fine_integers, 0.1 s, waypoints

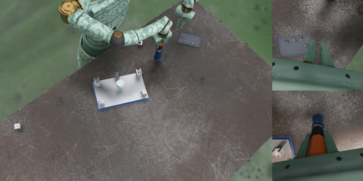R 458 135 150, 1 0 -100, 22 98 0, 30. L 427 334 154, 9 -30 -95, -95 -31 1, 13. Base. Camera 1129 -755 1795, -29 31 -90, 65 76 6
45808,13524,15029,3473,31143,36,2991,42744,33435,15371,23691,-17203,3743,1255,0,0,0

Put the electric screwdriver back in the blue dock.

45763,13516,14355,3452,31214,49,5191,42713,33344,15371,23693,-17205,3740,1255,2,16,-1
